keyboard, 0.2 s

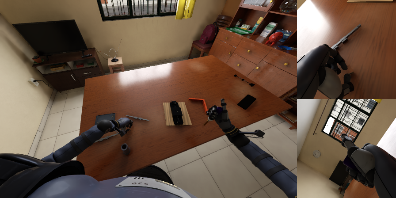R 316 438 296, -93 -29 23, 28 -13 95, 0, tips 66 97 77, 21 34 77, 5 31 67, -11 28 62, -27 38 70. L -138 687 292, 17 98 -9, -48 0 -88, 2, tips 18 -34 106, 18 -60 108, 7 -43 74, -10 -40 66, -21 -39 60. Base. Head 9 50. Camera 695, 0 77 64, 100 0 0

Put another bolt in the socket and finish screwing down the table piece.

L> d1 f8 s1
